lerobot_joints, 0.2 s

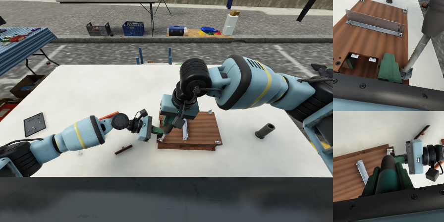R joints 101 26 -81 115 -94 83 89, 392 -15 235, 1 25 -97, 0 97 25, 32. L joints 65 39 -75 99 108 -36 116, 430 12 94, 1 -89 -46, -100 0 -2, 0. Torso joints 461. Base. Camera 153 0 611, 62 0 -78, 0 -100 0
{"right_j1.pos": 101.1, "right_j2.pos": 25.8, "right_j3.pos": -81.1, "right_j4.pos": 115.0, "right_j5.pos": -94.4, "right_j6.pos": 83.4, "right_j7.pos": 88.5, "right_grip.pos": 29, "left_j1.pos": 65.5, "left_j2.pos": 38.9, "left_j3.pos": -74.6, "left_j4.pos": 98.8, "left_j5.pos": 107.9, "left_j6.pos": -35.5, "left_j7.pos": 115.5, "left_grip.pos": 0, "t1.pos": 460.5, "forward.pos": 0.0, "left.pos": 0.0, "turn_left.pos": 0.0}

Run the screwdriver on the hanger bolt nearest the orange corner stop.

{"right_j1.pos": 102.5, "right_j2.pos": 22.8, "right_j3.pos": -82.0, "right_j4.pos": 112.7, "right_j5.pos": -94.1, "right_j6.pos": 85.7, "right_j7.pos": 89.4, "right_grip.pos": 0, "left_j1.pos": 65.9, "left_j2.pos": 38.5, "left_j3.pos": -76.2, "left_j4.pos": 97.7, "left_j5.pos": 106.1, "left_j6.pos": -35.8, "left_j7.pos": 116.8, "left_grip.pos": 0, "t1.pos": 459.5, "forward.pos": 0.0, "left.pos": -0.1, "turn_left.pos": 0.0}
